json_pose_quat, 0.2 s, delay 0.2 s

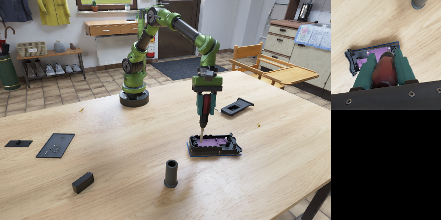R 426 -335 204, 11 -27 -96, -94 -33 -1, 32. Camera 453 -982 584, -22 83 -52, 96 28 3
{"arm": {"position": [0.426, -0.335, 0.204], "rotation": [0.081, 0.805, -0.574, 0.125], "gripper": 0.032}}

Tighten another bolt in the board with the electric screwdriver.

{"arm": {"position": [0.425, -0.333, 0.200], "rotation": [0.083, 0.799, -0.583, 0.125], "gripper": 0.000}}
